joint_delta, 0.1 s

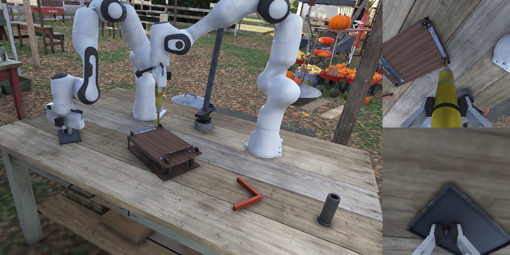R joints -26 25 2 144 -5 11 -26, 474 -536 17, 0 0 -100, -11 99 0, 11. L joints 50 1 16 126 0 53 18, 275 -128 277, 0 0 -100, -75 -66 -1, 33. Camera 1263 511 648, -82 -38 -43, -45 89 8

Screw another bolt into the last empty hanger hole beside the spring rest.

L500500500500500501517467
